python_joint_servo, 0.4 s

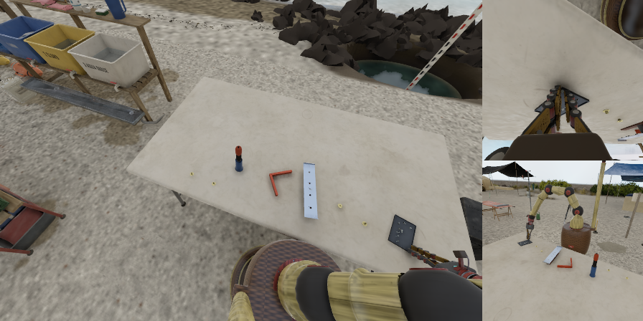R joints 83 30 46 73 48 47 44, 247 -551 27, 53 13 -84, -24 97 0, 6. Torso joints 217. Base. Camera 40 194 935, 53 9 -85, 16 -99 0
arm.servo_j([1.452, 0.525, 0.801, 1.277, 0.836, 0.817, 0.768])
arm.gripper.move(0.006)
torso.move(0.217)
base.move(0.000, 0.000, 0.000)

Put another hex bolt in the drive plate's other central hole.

arm.servo_j([1.450, 0.508, 0.799, 1.290, 0.829, 0.824, 0.775])
arm.gripper.move(0.000)
